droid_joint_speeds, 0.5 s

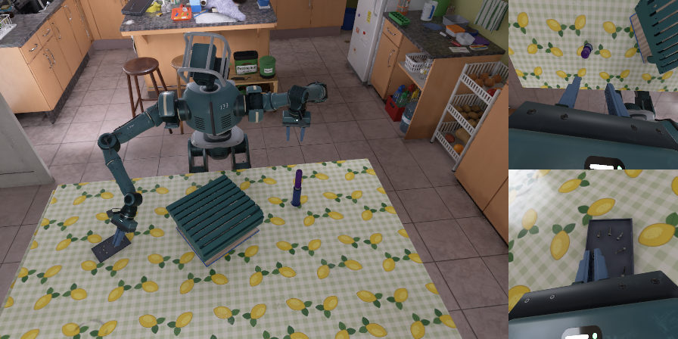R joints 72 60 -99 87 -150 58 94, 578 -461 35, 56 -45 -69, -62 -79 0, 6. L joints 136 63 -103 96 -65 116 26, 389 352 404, 0 0 -100, -18 -98 0, 46. Torso joints 346. Base. Camera 1468 93 1283, -72 6 -70, 9 100 -2

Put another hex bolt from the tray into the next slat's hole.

[0.35, 0.01, -0.04, 0.49, 0.21, 0.35, -0.76, 1.00, 0.00, 0.00, 0.00, 0.01, 0.00, -0.01, 0.00, 0.58, 0.003, 0.000, 0.000, 0.000]
